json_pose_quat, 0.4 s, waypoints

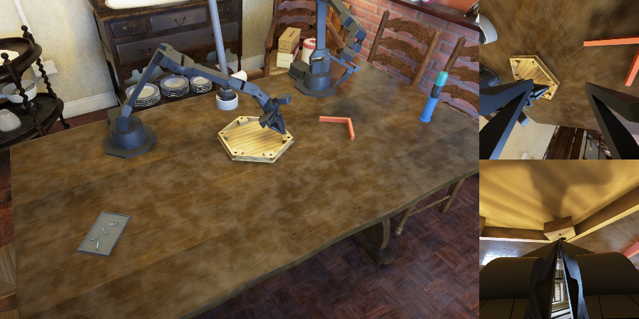R 358 70 813, 49 41 -77, -64 77 0, 2. L 309 302 954, -2 -53 -85, 70 59 -39, 66. Camera 1238 -594 1619, -66 35 -66, 47 88 0
{"right": {"position": [0.358, 0.070, 0.813], "rotation": [0.322, -0.319, 0.884, 0.117], "gripper": 0.002}, "left": {"position": [0.309, 0.302, 0.954], "rotation": [0.094, 0.369, 0.888, -0.259], "gripper": 0.066}}

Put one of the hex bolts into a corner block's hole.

{"right": {"position": [0.356, 0.071, 0.813], "rotation": [0.322, -0.319, 0.884, 0.118], "gripper": 0.000}, "left": {"position": [0.309, 0.302, 0.953], "rotation": [0.093, 0.371, 0.887, -0.260]}}
